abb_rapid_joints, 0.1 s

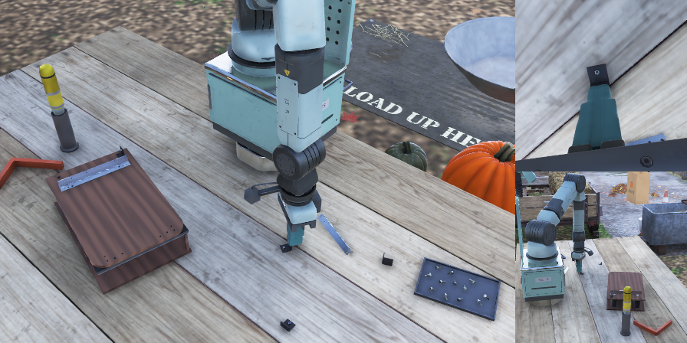R joints -50 53 2 125 -38 3 -58, 225 252 27, 0 0 -100, -55 -84 0, 0. Camera 835 708 871, -56 -51 -66, -67 75 -1
MoveAbsJ [-49.8,52.7,2.0,125.3,-37.7,2.5,-58.2], vmax, fine, tool0;
g_MoveTo 0.0;

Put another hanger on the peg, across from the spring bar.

MoveAbsJ [-50.4,52.8,1.8,125.4,-37.6,2.3,-57.9], vmax, fine, tool0;
g_MoveTo 0.3;
